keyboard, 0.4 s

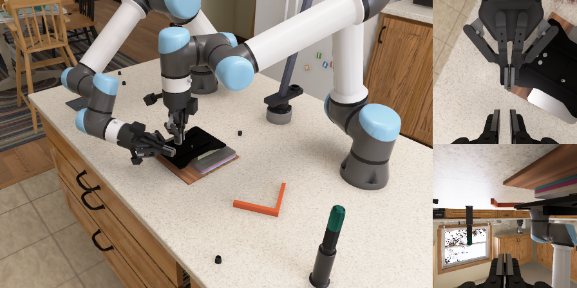R -142 645 903, 93 16 -33, 33 0 94, 2. L -100 574 881, 0 100 1, 32 0 95, 12. Camera 761, 1 57 82, 100 -1 0

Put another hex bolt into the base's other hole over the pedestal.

R> x2 L> a7 f22 w10 e1
